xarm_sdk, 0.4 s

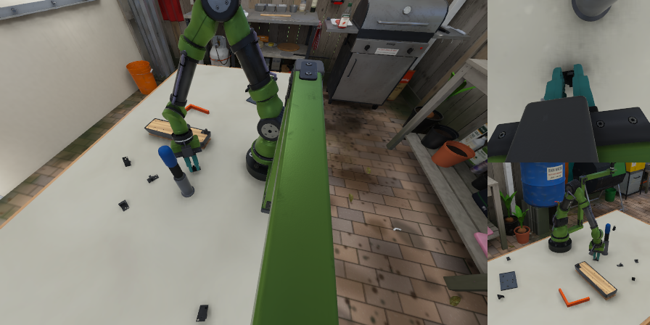R 276 96 23, -14 22 -97, 83 55 0, 15. Camera -3 427 540, 14 -60 -78, -97 -23 0
arm.set_servo_cartesian([276.4, 96.0, 23.4, 180.0, -15.0, 123.5])
arm.set_gripper_position(139)

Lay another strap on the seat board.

arm.set_servo_cartesian([276.4, 96.0, 23.6, 179.9, -14.8, 123.5])
arm.set_gripper_position(3)
